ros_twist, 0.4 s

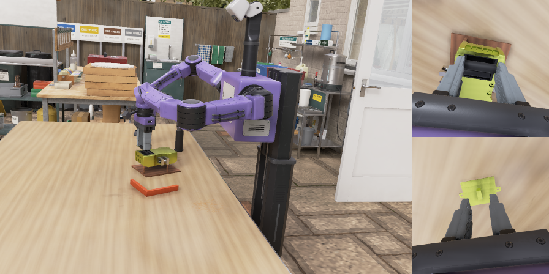R 463 -316 818, 0 1 -100, -78 -63 0, 30. L 476 61 874, 0 0 -100, 42 -91 0, 49. Base. Camera 514 1579 1320, -18 -95 -25, -98 17 7

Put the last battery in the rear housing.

right_twist: {linear: {x: 0.000, y: 0.000, z: 0.000}, angular: {x: 0.00, y: 0.00, z: 0.00}}
right_gripper: {position: 0.030}
left_twist: {linear: {x: 0.000, y: 0.002, z: -0.022}, angular: {x: -0.19, y: -0.11, z: 0.00}}
left_gripper: {position: 0.044}
cmd_vel: {linear: {x: 0.000, y: 0.000}, angular: {z: 0.000}}
